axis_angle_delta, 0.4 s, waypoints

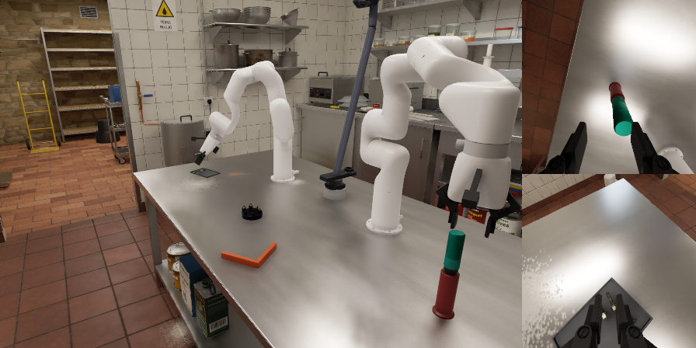R 380 -686 72, 58 -17 -80, -45 -88 -14, 17. L 303 737 254, 0 0 -100, 34 -94 0, 56. Camera 1022 1076 584, -48 -82 -31, -86 51 -2

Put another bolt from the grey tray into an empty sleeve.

right position: 0.1 -0.7 -1.8; rotation: -0.95 0.06 -0.30 0.6
left position: 0.1 0.0 0.0; rotation: 0.30 -0.72 -0.62 0.2
